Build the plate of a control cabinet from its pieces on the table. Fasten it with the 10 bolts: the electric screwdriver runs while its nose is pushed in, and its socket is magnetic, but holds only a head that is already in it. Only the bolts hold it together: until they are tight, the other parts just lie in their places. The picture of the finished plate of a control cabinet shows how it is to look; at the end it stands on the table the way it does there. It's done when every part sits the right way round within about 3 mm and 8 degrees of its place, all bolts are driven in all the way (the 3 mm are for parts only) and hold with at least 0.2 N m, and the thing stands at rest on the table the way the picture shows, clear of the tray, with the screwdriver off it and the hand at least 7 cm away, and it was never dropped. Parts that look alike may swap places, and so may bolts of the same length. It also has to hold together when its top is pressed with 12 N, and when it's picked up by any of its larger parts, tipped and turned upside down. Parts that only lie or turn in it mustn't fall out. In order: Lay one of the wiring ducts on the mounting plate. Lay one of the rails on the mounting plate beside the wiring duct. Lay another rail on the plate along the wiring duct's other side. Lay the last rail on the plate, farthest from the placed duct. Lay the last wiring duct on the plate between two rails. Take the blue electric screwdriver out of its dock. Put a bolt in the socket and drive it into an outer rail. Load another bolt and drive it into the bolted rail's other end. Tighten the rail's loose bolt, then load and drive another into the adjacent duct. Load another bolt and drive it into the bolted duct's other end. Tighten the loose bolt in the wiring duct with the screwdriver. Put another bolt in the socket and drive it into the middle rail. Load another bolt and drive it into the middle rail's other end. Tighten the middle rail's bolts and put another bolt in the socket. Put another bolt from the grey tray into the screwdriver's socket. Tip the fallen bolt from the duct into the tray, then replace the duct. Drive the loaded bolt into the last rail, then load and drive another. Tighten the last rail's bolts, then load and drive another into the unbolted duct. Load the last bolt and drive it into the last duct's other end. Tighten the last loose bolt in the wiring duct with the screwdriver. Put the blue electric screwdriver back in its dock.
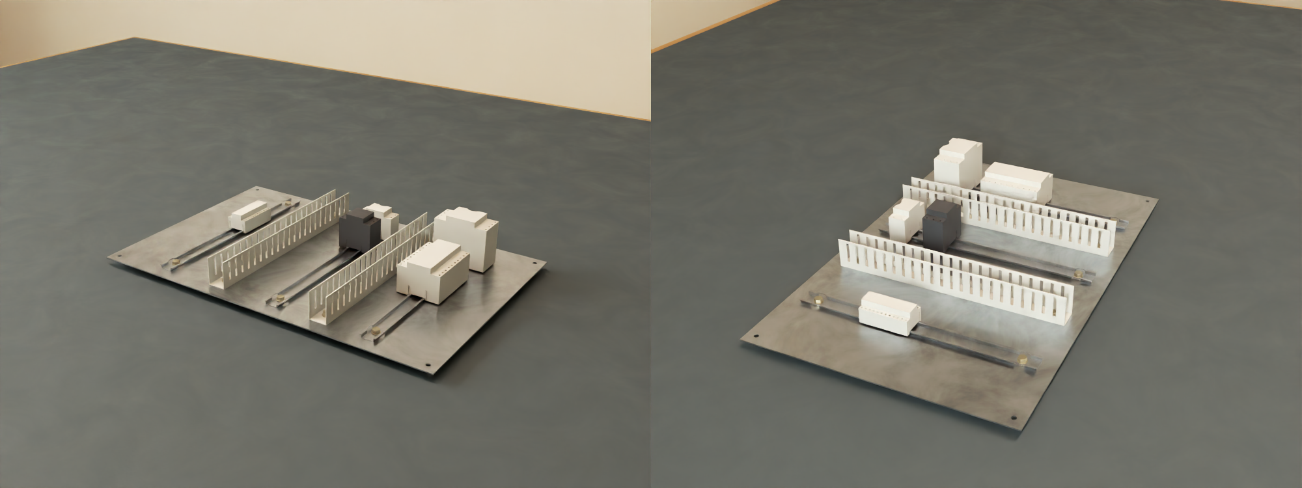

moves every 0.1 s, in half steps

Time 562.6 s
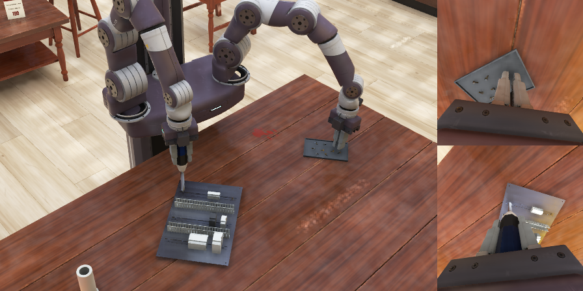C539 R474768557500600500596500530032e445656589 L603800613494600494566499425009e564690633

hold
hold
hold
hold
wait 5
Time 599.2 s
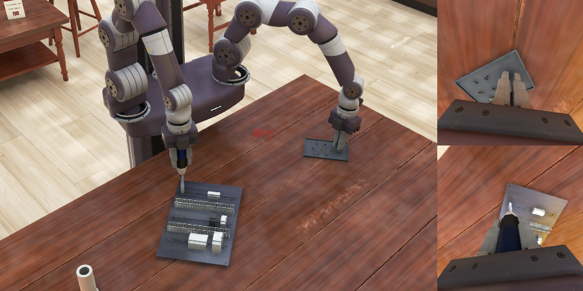C539 R474771557500600500596500530032e447657587 L603800613494600494566499425009e565690633

R497500501
R496502503
R497496501
hold
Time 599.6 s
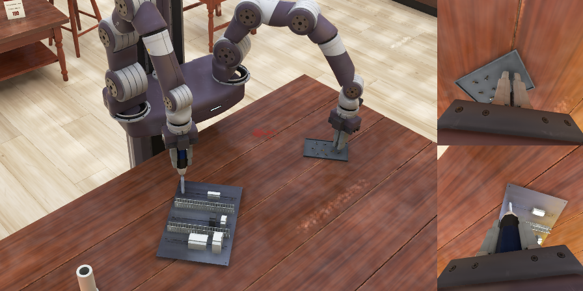C539 R474771557500600500595500530032e447657587 L603800613494600494566499425009e565690633

hold
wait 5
R498498504 L497496501
R499500506 L497490501
L497484501500496500500
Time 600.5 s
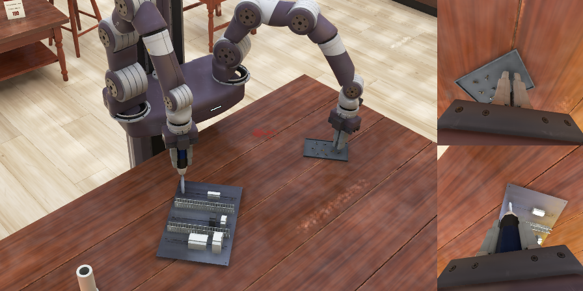C539 R474771557500600499596500530032e447657587 L603800613494600494566499425009e564690633

R496498500 L498480504503488499500
R496498498503500499500 L498480504503480499500
R500498500 L495486504504470500500
R501500503 L495492504505464498500
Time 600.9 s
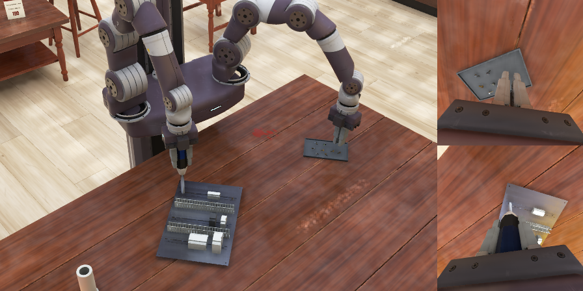C539 R474771557500600500596500530032e447657587 L603797614495600495576501435009e563687633

R497500505 L494496506505462498500
R494500503 L494498506505462498500
R497500501 L495498504504462497500
R500498500 L495496504505462496500
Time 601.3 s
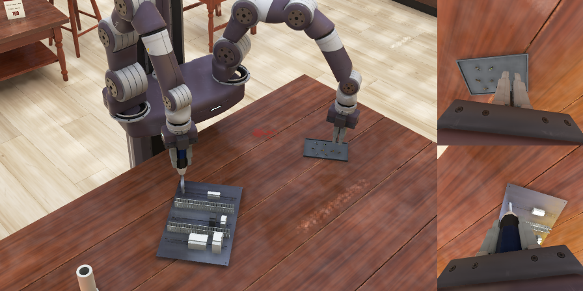C539 R474771557501600499595499530032e447657587 L602796614497600497591501459009e562686633

R500498504 L495496504505462496500
R498500508 L494498506504462497500
L493498505504460497500
L494496503504460497500
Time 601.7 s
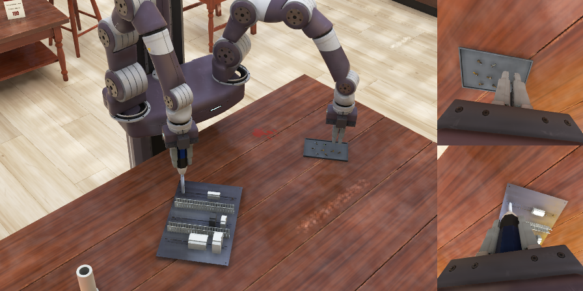C539 R474771557500600498595500530032e447657587 L601796615500600499599500483009e560685633

R497500505 L494496503502462496500
L495498504502462496500
L496498507502462496500
L497496505500462496500
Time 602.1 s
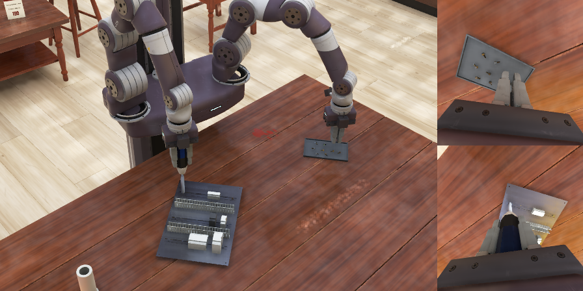C539 R474771558501600498595500530032e446657588 L600796616502600502599497515009e559685632

L495496504500462496500
L495496504500462496500
L495496504500462496500
L495496504500462496500
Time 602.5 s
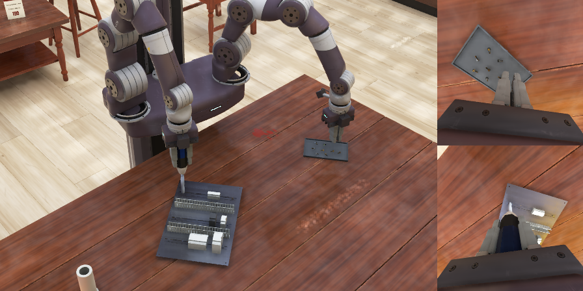C539 R474771558501600498595500530032e446657588 L600796617505600502590494542009e558684633

L495496504500460496500
L495496504500460496500
L494498506498462495500
L494498506498462495500
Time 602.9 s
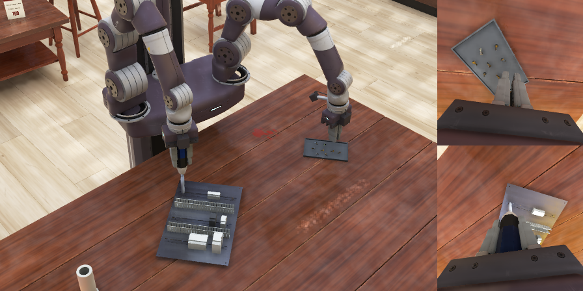C539 R474771558501600498595500530032e447657588 L599795617507600504576492564009e556683633

L494498506498462495500
L494496503498462495500
L494496503497462494500
L495498504496462495500
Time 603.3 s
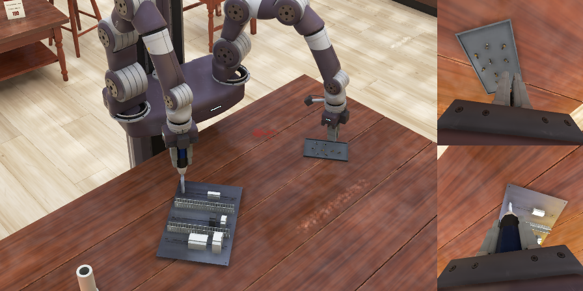C539 R474771558501600498595500530032e447657588 L598795618510599505552491585009e555682633

L495498504496462495500
L495498504496462495500
L495496504496462495500
L495496504496462495500
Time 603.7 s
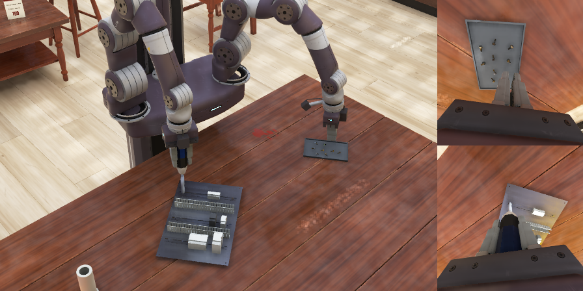C539 R474771558501600498595500530032e447657588 L598795619512599505526492596009e553682634

L495496504496462495500
L495496504496462495500
L494496503494462494500
L494498503494462494500
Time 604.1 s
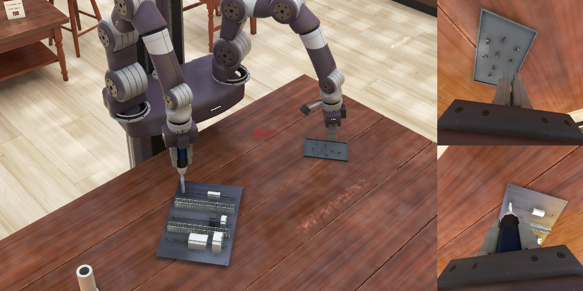C539 R474771558501600498595500530032e447657588 L597795619514599505498496600009e551682634

L495500504493464496500
L495506504495470497500
L495516504496478498500
L496520503496486498500
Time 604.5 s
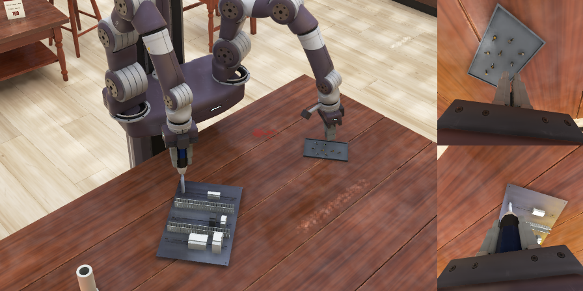C539 R474771558501600498595500530032e446657588 L596797620516599504476500597009e551683634

L499520502
L499512502
L497506501
L497500501
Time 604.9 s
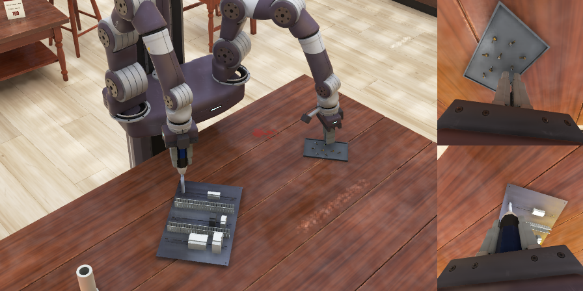C539 R474771558501600498595500530032e447657588 L596800620516599504473501596009e552685634

hold
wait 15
R498500504
L501504503
R497500501 L502508505500502500500
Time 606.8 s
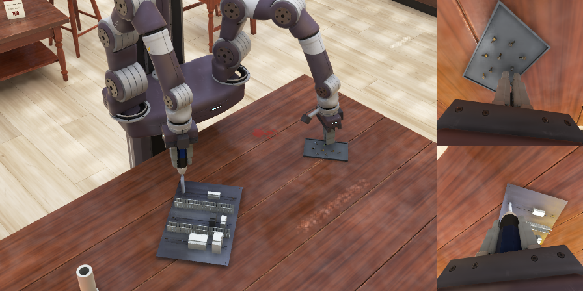C539 R474771558501600499595500530032e447657588 L596801620516599504473501596009e552685634

R496502500 L500510504
R496504498 L499510502
R497506501 L499510502
R499506502 L499508502
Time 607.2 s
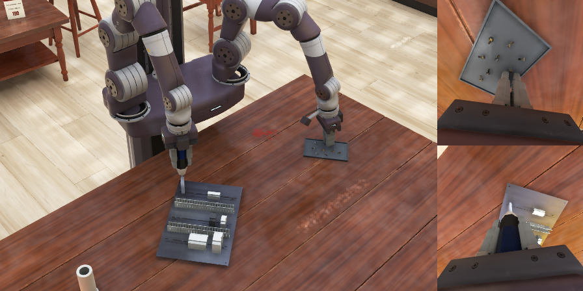C539 R474772557501600499595499530032e447657587 L597803621516599504474501597009e554687634

hold
R499504502 L498502499
hold
hold
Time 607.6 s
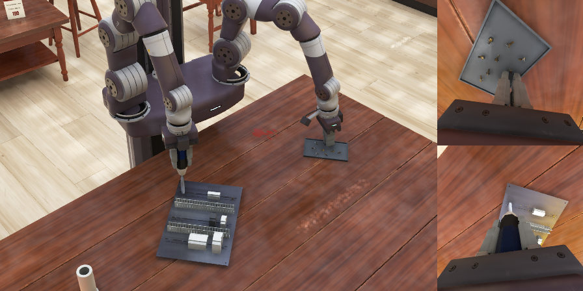C539 R474772557501600499596500530032e447657586 L597803621516599504474501597009e554687634

hold
hold
hold
R499504502
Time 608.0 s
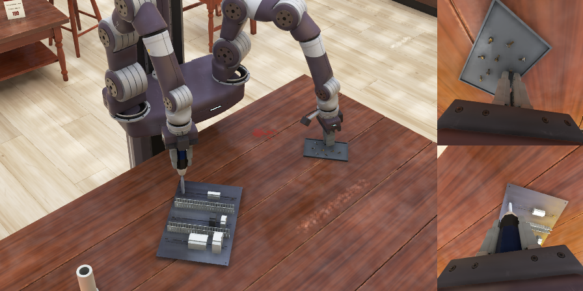C539 R474772557501600499595500530032e447657586 L597803621516599504474500597009e554687634

hold
hold
hold
R499500502
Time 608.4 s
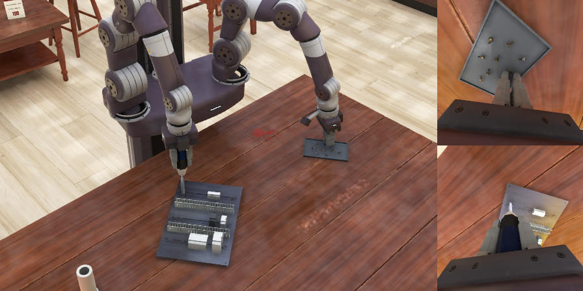C539 R474772557501600499595500530032e447657586 L597803621516599504474500597009e554687634

R499498502
R499494502
hold
hold
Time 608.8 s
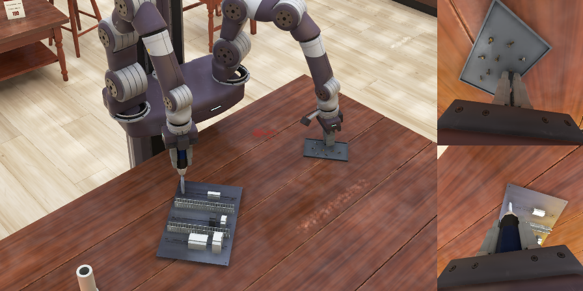C539 R474771557501600499595500530032e447657587 L597803621516599504474500597009e554687634

hold
hold
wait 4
R499500502 L498500499
R499502502 L496500498500500500503
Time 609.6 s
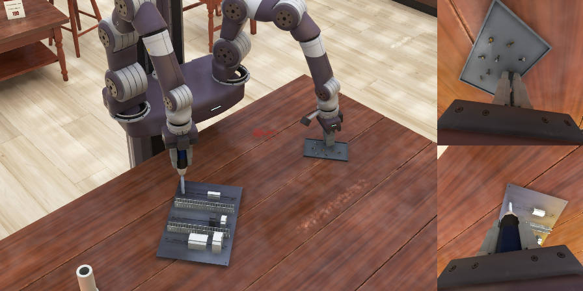C539 R474772557501600499596500530032e447657587 L597803621516599504474500597009e554687634

R499506502 L498500499500500500503
L497500501500500500496
R499504502 L493500501
R498504504 L492500498
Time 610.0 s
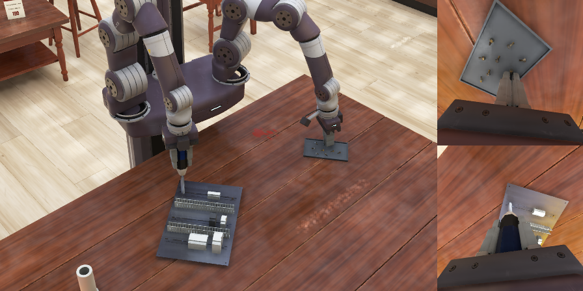C539 R474772557500600499595500530032e447657586 L596803620516599504474500597005e553687633

L492498498
L494498499
L496498500
hold
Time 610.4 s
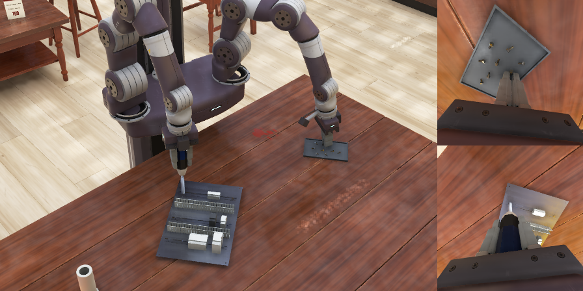C539 R474772557500600499595500530032e447657586 L595803620516599504474500597005e553687633

L498498499500500500495
hold
hold
L499496502
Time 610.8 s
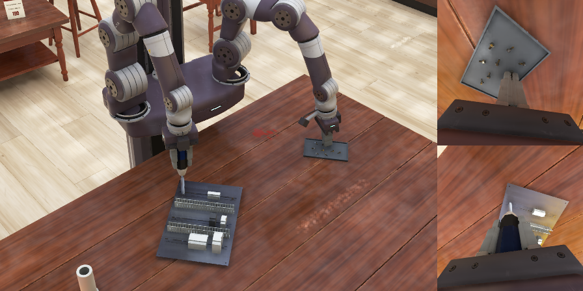C539 R474772557500600499595500530032e447657586 L595803620516599504474500597002e553687633

R499504502 L499494502
L499486502
R496504503 L498478499
L498470499
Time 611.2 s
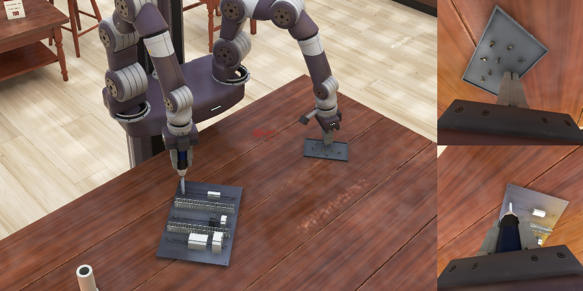C539 R474772557500600499595500530032e448657586 L595801620516599504474501597002e552685634

L497464501
L497470501
R498504504
hold
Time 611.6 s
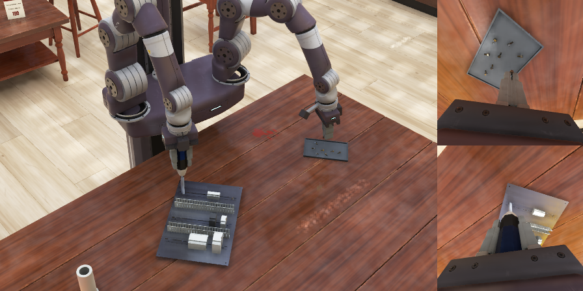C539 R474772557501600499595500531033e448657586 L595795620516599504474500597002e549682635

R499504502
L500498500
hold
hold
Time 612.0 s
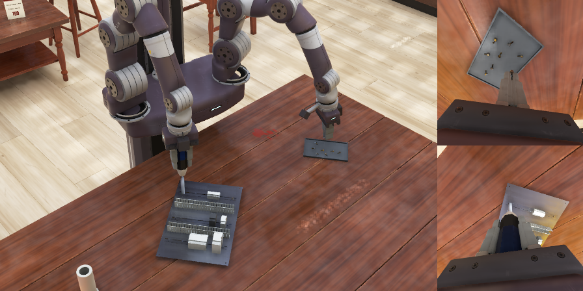C539 R474773557500600499595500530033e448658586 L595795620516599504474500597002e550682635

R498504504
hold
R496506503
hold
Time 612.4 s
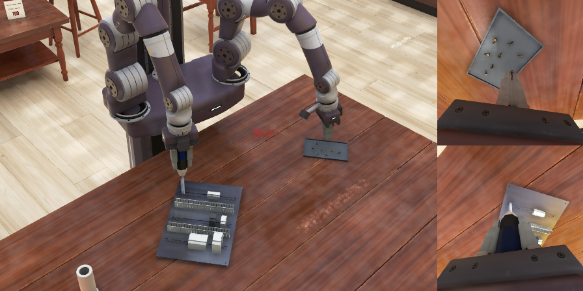C539 R474773557500600499595500530033e448658586 L595795620516599504474500597002e550682635

hold
R499504502
hold
hold
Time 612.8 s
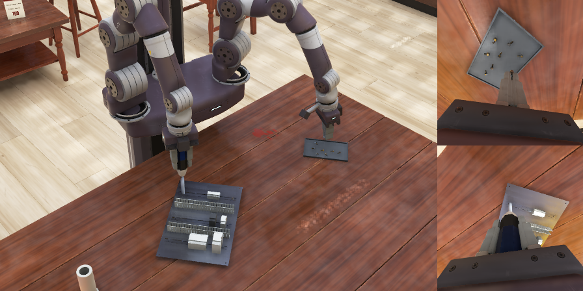C539 R474773557500600499595500530032e448658586 L595795620516599504474500597002e550682635

hold
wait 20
R498502504
R499494502
R502484501
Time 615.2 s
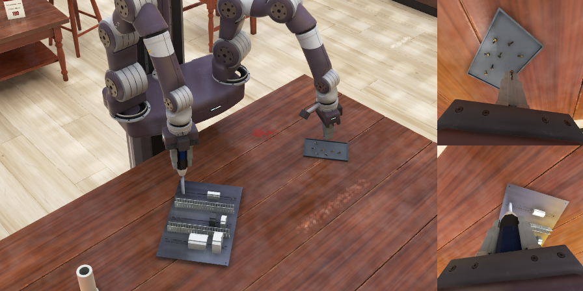C539 R474772557500600499595500530032e447657586 L595795620516599504474500597002e550682635

R507470499
R522456498
R544460495
R569474490
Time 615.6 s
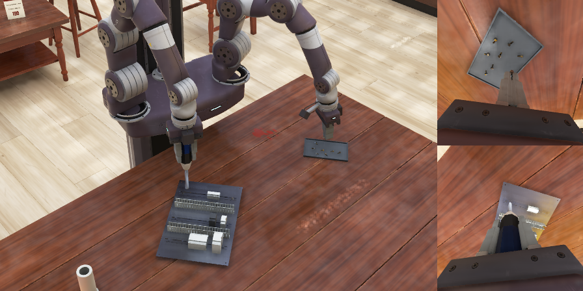C539 R479765557500600500596500530033e447656589 L595795620516599504474500597002e549682635

R591488484
R603496483
R603498483
R595500486
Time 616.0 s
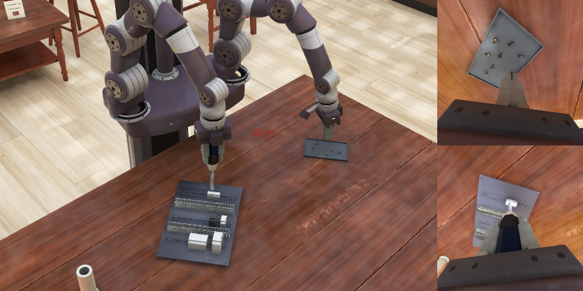C539 R500764553499600500596501530033e459660583 L595795620516599504474500597002e549682635

R576506490
R556514494
R530516496
R511514497
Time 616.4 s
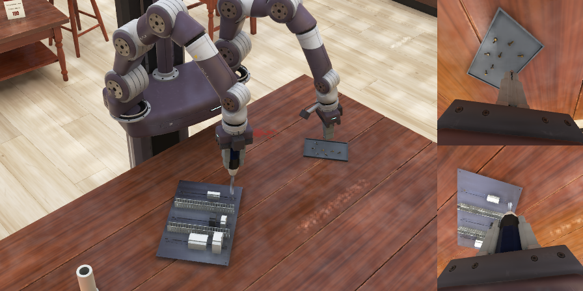C539 R512767551500600500596500530032e468665580 L595795620516599504474500597002e549682635

hold
hold
hold
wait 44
R497498501
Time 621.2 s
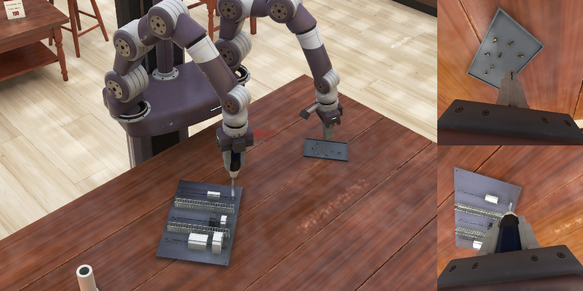C539 R513768551501600500595499530032e468665579 L595795620516599504474500597002e549682635

R497502501
R496506500
R496506500
R497506501
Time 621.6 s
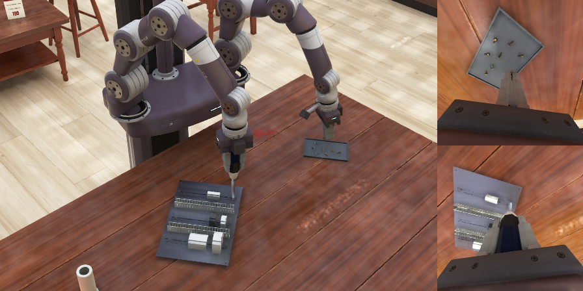C539 R512770551501600500595499530032e469666579 L595795620516599504474500597002e549682635

R497506501
R497506501
R497506501
R496508500
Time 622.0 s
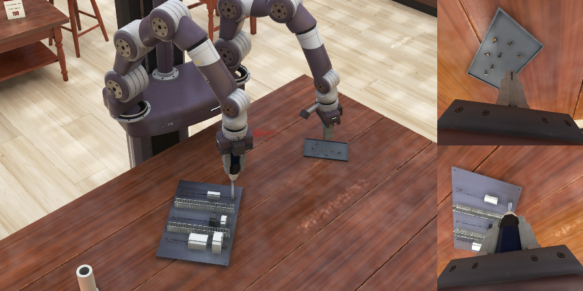C539 R512771551501600500595499530032e469666579 L595795620516599504474500597002e550682635

hold
R498504499
R500504500
R499504502
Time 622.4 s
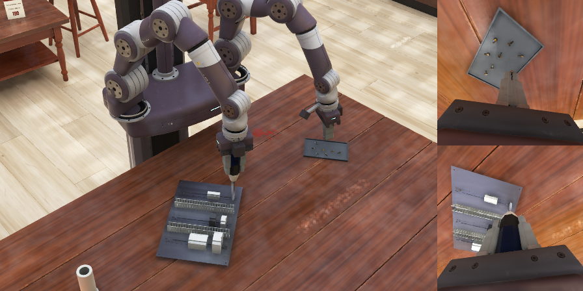C539 R513772551500600500595500530032e470667578 L595795620516599504474500597002e550682635

hold
R496504503
hold
R497504501
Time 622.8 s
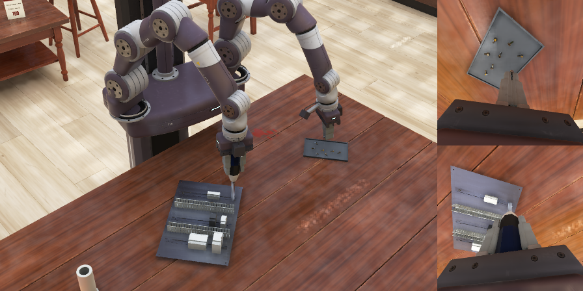C539 R513772551501600500595500530032e470667578 L595795620516599504474500597002e550682635

hold
R497504501
R497506501
hold
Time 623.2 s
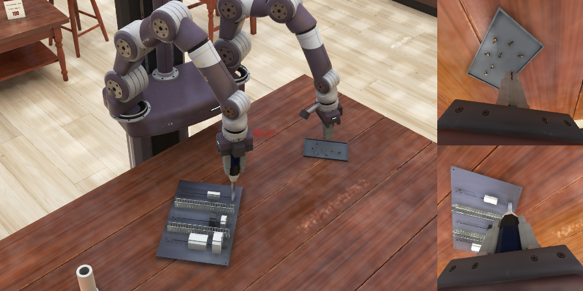C539 R513772551500600500595500530032e470667578 L595795620516599504474500597002e550682635

hold
hold
hold
hold
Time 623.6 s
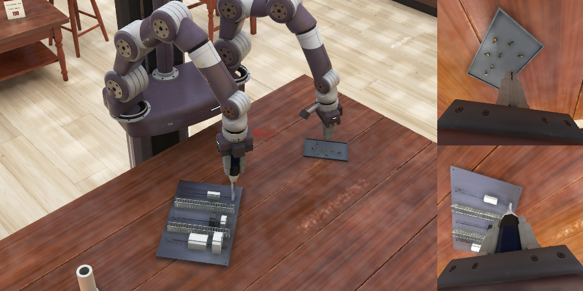C539 R513772551500600500595500530032e470667578 L595795620516599504474500597002e550682635

hold
R497504501
hold
hold
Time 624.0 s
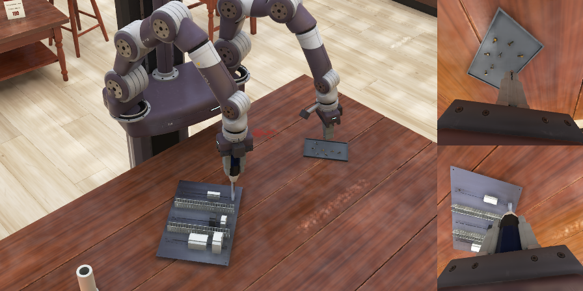C539 R513773551500600500595500530032e470667578 L595795620516599504474500597002e550682635

R497506501
hold
hold
hold
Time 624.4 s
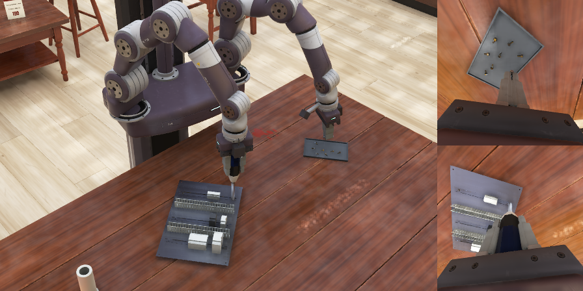C539 R513773551500600500595500530032e470667578 L595795620516599504474500597002e550682635

hold
hold
R499506502
hold
hold
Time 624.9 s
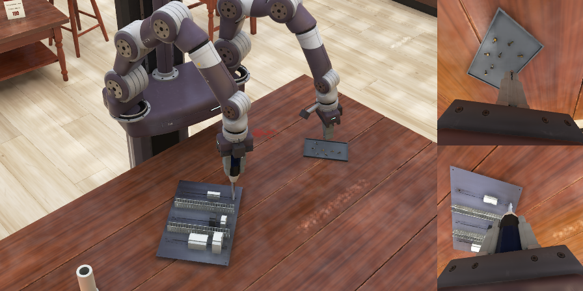C539 R513773551500600500595500530032e471667578 L595795620516599504474500597002e550682635

R497504501
hold
hold
hold
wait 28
